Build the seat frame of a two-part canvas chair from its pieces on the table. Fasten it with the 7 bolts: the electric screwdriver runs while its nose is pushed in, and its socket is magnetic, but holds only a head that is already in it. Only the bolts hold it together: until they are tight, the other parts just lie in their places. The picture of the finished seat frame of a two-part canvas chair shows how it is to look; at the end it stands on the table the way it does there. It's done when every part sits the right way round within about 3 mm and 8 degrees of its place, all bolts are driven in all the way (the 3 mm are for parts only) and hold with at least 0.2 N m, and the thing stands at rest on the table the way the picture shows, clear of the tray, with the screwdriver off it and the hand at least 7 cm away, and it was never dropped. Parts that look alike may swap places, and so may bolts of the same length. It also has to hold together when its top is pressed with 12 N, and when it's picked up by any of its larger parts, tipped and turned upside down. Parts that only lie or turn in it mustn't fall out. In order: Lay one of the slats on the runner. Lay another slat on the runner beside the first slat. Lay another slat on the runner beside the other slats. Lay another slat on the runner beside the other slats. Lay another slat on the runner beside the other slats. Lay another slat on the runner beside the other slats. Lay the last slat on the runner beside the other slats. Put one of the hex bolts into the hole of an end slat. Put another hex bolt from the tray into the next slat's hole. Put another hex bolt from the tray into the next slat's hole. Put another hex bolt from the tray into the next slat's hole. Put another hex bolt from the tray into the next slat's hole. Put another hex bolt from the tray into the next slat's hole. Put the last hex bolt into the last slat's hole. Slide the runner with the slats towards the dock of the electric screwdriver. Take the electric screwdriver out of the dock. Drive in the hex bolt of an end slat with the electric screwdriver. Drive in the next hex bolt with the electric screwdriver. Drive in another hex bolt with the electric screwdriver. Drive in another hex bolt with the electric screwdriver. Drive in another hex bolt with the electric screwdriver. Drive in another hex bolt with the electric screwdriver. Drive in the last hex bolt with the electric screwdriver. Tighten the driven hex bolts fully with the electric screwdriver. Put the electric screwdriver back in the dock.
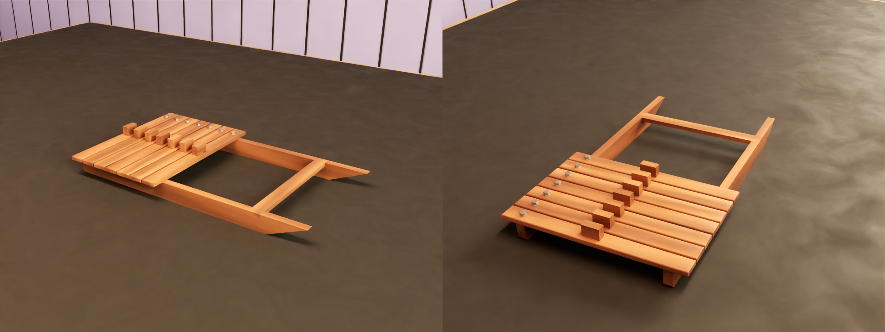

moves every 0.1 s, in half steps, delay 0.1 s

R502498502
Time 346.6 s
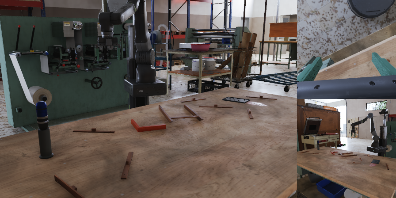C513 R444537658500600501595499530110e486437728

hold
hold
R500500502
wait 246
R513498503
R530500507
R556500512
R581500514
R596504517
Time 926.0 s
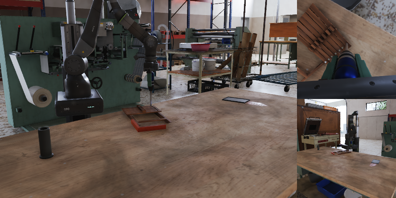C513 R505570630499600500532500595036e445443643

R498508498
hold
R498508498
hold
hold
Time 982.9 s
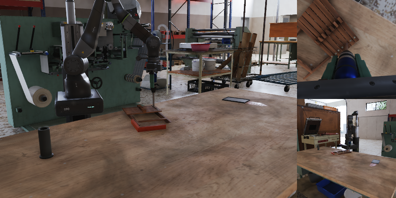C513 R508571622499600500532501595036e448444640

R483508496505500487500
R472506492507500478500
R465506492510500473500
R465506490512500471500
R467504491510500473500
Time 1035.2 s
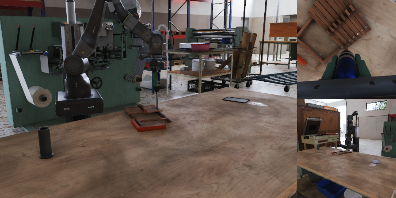C513 R513568614501599489532510594036e449445639

hold
R498506500
hold
R500504498502500500500
R499502494506500501500
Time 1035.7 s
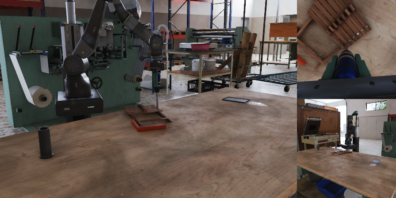C513 R513569614501599488532511594036e450445639

R500502490511500502500
R499502488513500501500
R499502488513500501500
R499502488513500501500
R500502490
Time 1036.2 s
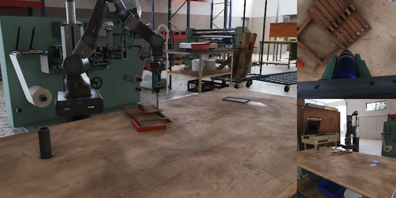C513 R513569612500600496532504595036e451446636

R499502496504500501500
R498502498502500500500
hold
hold
hold
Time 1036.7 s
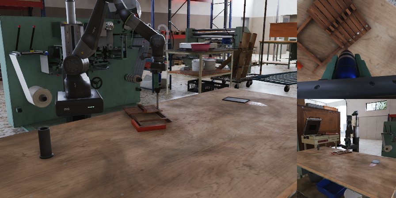C513 R514569610499600500532500595036e451446635

hold
hold
hold
R498504500
R498508500
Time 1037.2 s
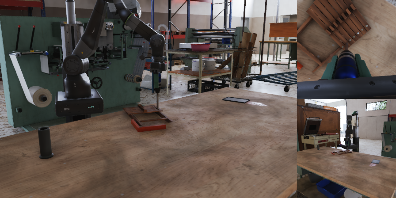C513 R514569610499600500532500595036e451446635

R498508500
R498506500
R498508500
hold
R498508500
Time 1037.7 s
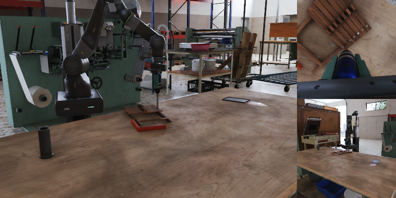C513 R514570611499600500532501595036e452446635

hold
hold
R498510500
hold
hold
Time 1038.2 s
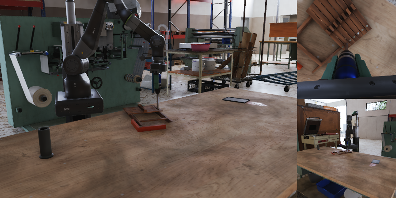C513 R514570611499600500532501595036e452446635

hold
hold
hold
hold
hold
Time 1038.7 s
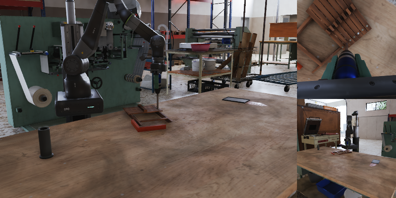C513 R514570611499600500532501595036e452447635

R498510500
hold
hold
hold
R498510498
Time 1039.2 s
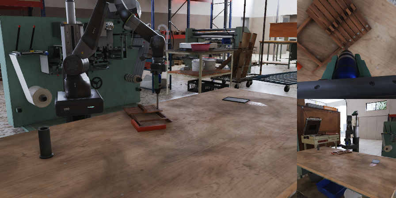C513 R514570611499600500532501595036e452447635

hold
hold
R498510500
hold
hold
